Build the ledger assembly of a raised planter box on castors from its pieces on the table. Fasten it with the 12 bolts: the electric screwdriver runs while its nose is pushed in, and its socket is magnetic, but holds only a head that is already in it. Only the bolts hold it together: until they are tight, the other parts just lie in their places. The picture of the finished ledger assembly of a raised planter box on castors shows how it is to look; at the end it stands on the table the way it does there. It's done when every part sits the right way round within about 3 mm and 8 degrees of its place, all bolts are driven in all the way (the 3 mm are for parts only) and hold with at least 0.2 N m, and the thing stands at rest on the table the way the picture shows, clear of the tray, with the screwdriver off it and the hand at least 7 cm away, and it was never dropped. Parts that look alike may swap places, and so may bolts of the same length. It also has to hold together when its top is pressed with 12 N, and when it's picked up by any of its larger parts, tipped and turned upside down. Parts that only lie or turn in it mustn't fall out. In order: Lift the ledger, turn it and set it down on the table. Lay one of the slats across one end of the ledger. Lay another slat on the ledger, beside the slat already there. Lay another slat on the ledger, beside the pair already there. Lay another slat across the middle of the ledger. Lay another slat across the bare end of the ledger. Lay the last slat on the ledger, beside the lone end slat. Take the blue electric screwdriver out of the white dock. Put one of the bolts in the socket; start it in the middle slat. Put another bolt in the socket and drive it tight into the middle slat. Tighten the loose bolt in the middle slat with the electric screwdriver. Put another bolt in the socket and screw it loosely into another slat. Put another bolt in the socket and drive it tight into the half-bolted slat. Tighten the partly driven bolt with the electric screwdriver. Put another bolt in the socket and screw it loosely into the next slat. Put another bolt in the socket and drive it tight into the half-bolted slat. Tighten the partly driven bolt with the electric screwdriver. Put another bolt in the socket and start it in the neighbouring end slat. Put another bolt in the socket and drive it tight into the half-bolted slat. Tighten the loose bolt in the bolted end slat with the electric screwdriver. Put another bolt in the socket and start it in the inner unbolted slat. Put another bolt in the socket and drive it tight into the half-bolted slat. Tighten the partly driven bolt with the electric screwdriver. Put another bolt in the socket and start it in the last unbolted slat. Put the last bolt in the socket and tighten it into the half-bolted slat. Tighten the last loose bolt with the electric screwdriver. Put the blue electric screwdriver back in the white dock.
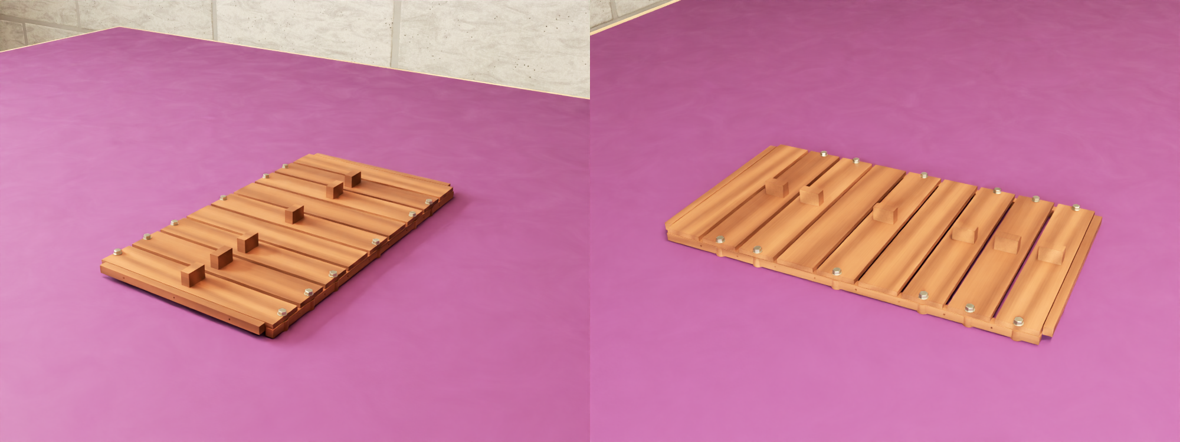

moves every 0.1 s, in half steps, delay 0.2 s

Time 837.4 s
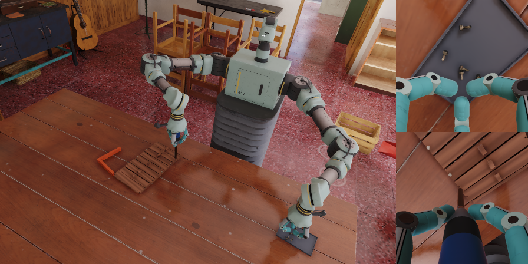C540 R492715487499600503522497598021t500481646i516508646m482508646e458646546 L616743392500600500558500418013t500515632i513493632m487492633e663674444

Rt498520489m530484478
Rt498520489
Rt498520489
Rt498520489m529484479
Rt498520489
Rt498520489i476488484m530484478
Rt498520489
Rt498520489
Rt498520489m529484479
Rt498520489
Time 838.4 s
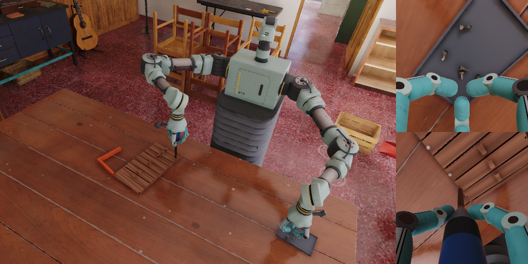C540 R492715487499600503522497598021t500481646i516508646m482508646e458646546 L616743392500600500558500418013t500515632i513493632m487492633e663674444

Rt498520489
Rt498520489m530484478
Rt498520489
Rt498520489
Rt498520489
Rt498520489m529485479
Rt498520489
Rt498520489
Rt498520489m530484478
Rt498520489
Rt498520489
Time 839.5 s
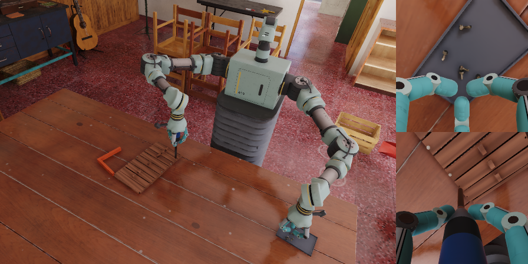C540 R492715487499600503522497598021t500481646i516508646m482508646e458646546 L616743392500600500558500418013t500515632i513493632m487492633e663674444

Rt498520489m529485479
Rt498520489
Rt498520489
Rt498520489m530484478
Rt498520489
Rt498520489
Rt498520489m529485479
Rt498520489
Rt498520489
Rt498520489m530484478
Rt498520489
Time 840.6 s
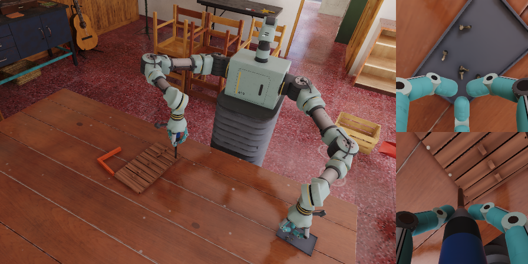C540 R492715487499600503522497598021t500481646i516508646m482508646e458646546 L616743392500600500558500418013t500515632i513493632m487492633e663674444

Rt498520489
Rt498520489m529485479
Rt498520489
Rt498520489m530485478
Rt498520489
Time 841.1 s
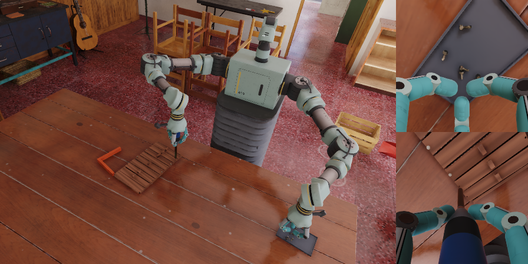C540 R492715487499600503522497598021t500481646i516508646m482508646e458646546 L616743392500600500558500418013t500515632i513493632m487492633e663674444

Rt498520489
Rt498520489m529485479
Rt498520489
Rt498520489
Rt498520489m530484478
Rt498520489
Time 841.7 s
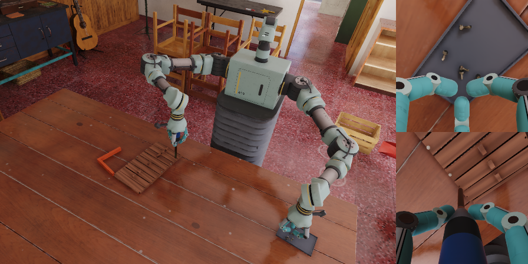C540 R492715487499600503522497598021t500481646i516508646m482508646e458646546 L616743392500600500558500418013t500515632i513493632m487492633e663674444

Rt498520489
Rt498520489m529485479
Rt498520489
Rt498520489m530485478
Rt498520489
Rt498520489
Rt498520489m529485479
Rt498520489
Rt498520489
Rt498520489m530484478
Rt498520489
Rt498520489
Rt498520489m529485479
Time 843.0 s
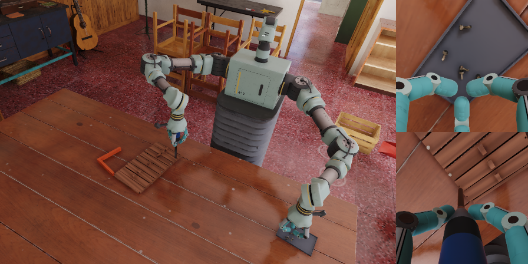C540 R492715487499600503522497598021t500481646i516508646m482508646e458646546 L616743392500600500558500418013t500515632i513493632m487492633e663674444

Rt498520489
Rt498520489m530485478
Rt498520489
Rt498520489
Rt498520489m529485479
Rt498520489
Rt498520489
Rt498520489m530484478
Rt498520489
Rt498520489
Rt498520489m529485479
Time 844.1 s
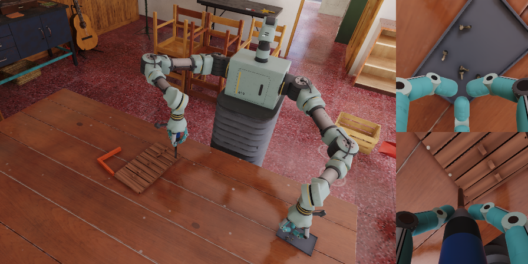C540 R492715487499600503522497598021t500481646i516508646m482508646e458646546 L616743392500600500558500418013t500515632i513493632m487492633e663674444

Rt498520489
Rt498520489m530485478
Rt498520489
Rt498520489
Rt498520489m529485479
Rt498520489
Rt498520489i475488484m530485478
Rt498520489
Rt498520489
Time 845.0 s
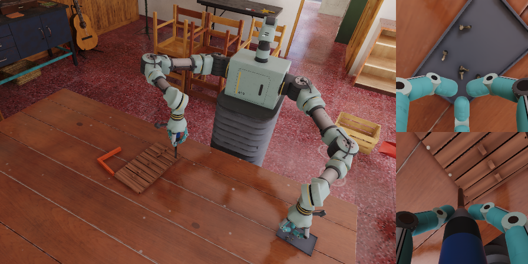C540 R492715487499600503522497598021t500481646i516508646m482508646e458646546 L616743392500600500558500418013t500515632i513493632m487492633e663674444

Rt498520489m529485479
R500498500t498520489
R498502498t498520489
R495504497t498520489
Rt498520490
Rt498520490
R500496502t498520490
R500498502t498520489
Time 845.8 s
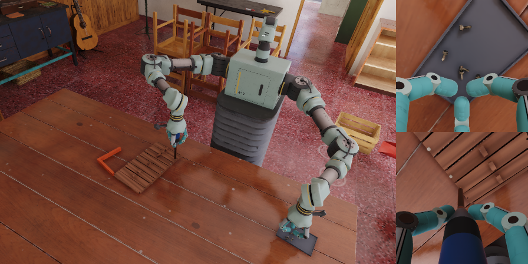C540 R492716487499600503522497598021t500481646i516508646m482508646e458647546 L616743392500600500558500418013t500515632i513493632m487492633e663674444

R500500502t498520489
R500502502t498520489
Rt498520489
R500500502t498520489
Rt498520489
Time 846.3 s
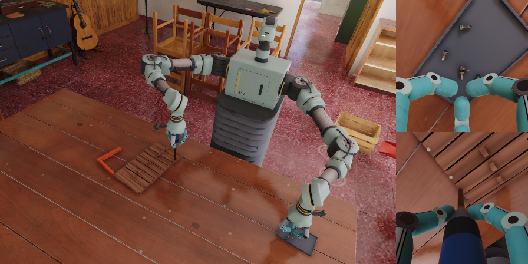C540 R491717486499600503522497598021t500481646i516508646m482508646e458647546 L616743392500600500558500418013t500515632i513493632m487492633e663674444

Rt498520489
Rt498520489
Rt498520489
Rt498520489
Rt498520489
Rt498520489
Rt498520489
Rt498520489
Rt498520489
Rt498520489
Rt498520489
Rt498520489
Rt498520489
Rt498520489
Rt498520489
Rt498520489
Rt498520489
Rt498520489
Rt498520489
Rt498520489
Rt498520489
Rt498520489
Rt498520489
Rt498520489
Rt498520489
Rt498520489
Rt498520489
Rt498520489
Rt498520489
Rt498520489
Rt498520489
Rt498520489
Rt498520489
Rt498519489
Rt498519489
Rt498519489
Rt498519489
Rt498519489m530485479
Rt498519489
Rt498519489
Rt498519489
Rt498519489
Rt498519489
Rt498519490
Rt498519490
Rt498519490
Rt498519489i475488483
Rt498519489
Rt498519490
Rt498519490
Rt498519490
Rt498519490
Rt498519490
Rt498519490
Rt498519490
Rt498519490
Rt498519490
Rt498519490
Rt498519490m530486479
Rt498519490
Rt498519490
Rt498519490
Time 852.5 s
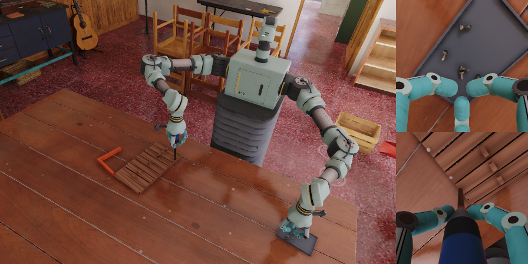C540 R491717486499600503522497598021t500481646i516508646m482508646e458647546 L616743392500600500558500418013t500515632i513493632m487492633e663674444

Rt498519490
Rt498519490
Rt498519490
Rt498519490
Rt498519490
Rt498519490
Rt498519490
Rt498519490
Rt498519490
Rt498519490
Rt498519490
Rt498519490
Rt498519490
Rt498519490
Rt498519490
Rt498519490m529485479
R502494502t498519490
R502496502t498519490
R502498502t498519490m530485479
R501500504t498519490
R501502504t498519490
Rt498519490
R500500502t498519490
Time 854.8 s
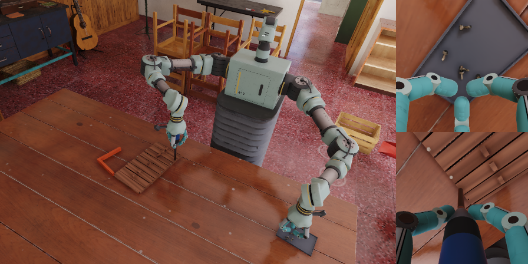C540 R492718486499600503522497598021t500481646i516508646m482508646e458648546 L616743392500600500558500418013t500515632i513493632m487492633e663674444

Rt498519490
Rt498519490
Rt498519490
Rt498519490
Rt498519490
Rt498519490
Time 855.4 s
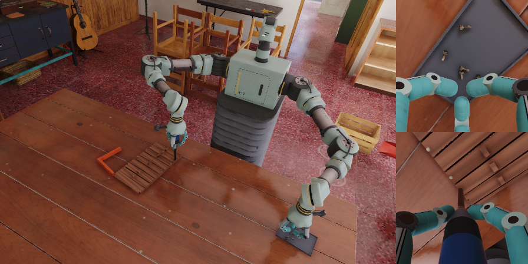C540 R492718486499600503522497598021t500481646i516508646m482508646e458648546 L616743392500600500558500418013t500515632i513493632m487492633e663674444

Rt498519490
Rt498519490
Rt498519490
Rt498519490
Rt498519490
Rt498519490
Rt498519490
Rt498519490
Rt498519490
Rt498519490
Rt498519490
Rt498519490
Rt498519490
Rt498519490
Rt498519490
Rt498519490
Rt498519490
Rt498519490
Rt498519490
Rt498519490
Rt498519490
Rt498519490
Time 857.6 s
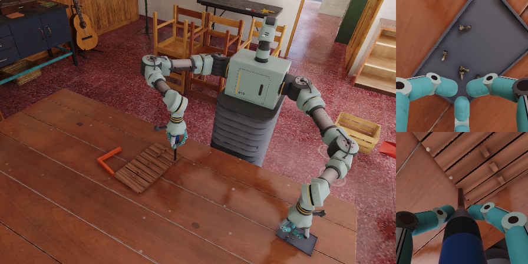C540 R492718486499600503522497598021t500481646i516508646m482508646e458648546 L616743392500600500558500418013t500515632i513493632m487492633e663674444

Rt498519490
Rt498519490
Rt498519490
Rt498519490
Rt498519490
Rt498519490
Rt498519490
Rt498519490
Rt498519490
Rt498519490
Rt498519490
Rt498519490
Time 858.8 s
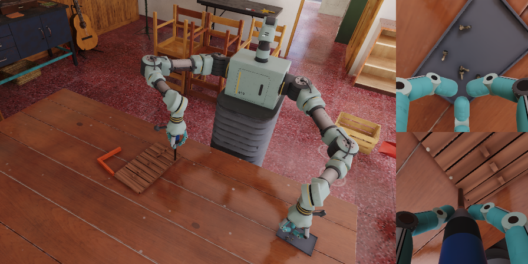C540 R492718486499600503522497598021t500481646i516508646m482508646e458648546 L616743392500600500558500418013t500515632i513493632m487492633e663674444

Rt498519490
Rt498519490
Rt498519490
Rt498519490i474488483
Rt498519490
Rt498519490
Rt498519490
Rt498519490
Rt498519490
Rt498519490
Rt498519490
Rt498519490
Rt498519490
Rt498519490
Rt498519490
Rt498519490
Rt498519490
Rt498519490
Rt498519490
Rt498519490
Rt498519490
Rt498519490
Rt498519490
Rt498519490
Rt498519490
Rt498519490
Rt498519490
Rt498519490
Rt498519490
Rt498519490
Rt498519490
Rt498519490
Rt498519490
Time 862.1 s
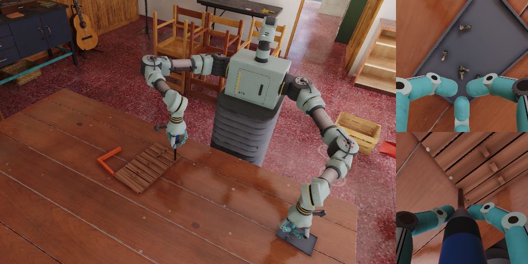C540 R492718486499600503522497598021t500481646i516508646m482508646e458648546 L616743392500600500558500418013t500515632i513493632m487492633e663674444

Rt498519490
Rt498519490
Rt498519490
Rt498519490
Rt498519490
Rt498519490
Rt498519490
Rt498519490
Rt498519490
R500500502t498519490
R500504502t498519490
R500508502t498519490
R500510502t498519490m530485478
Rt498518490
Rt498518490
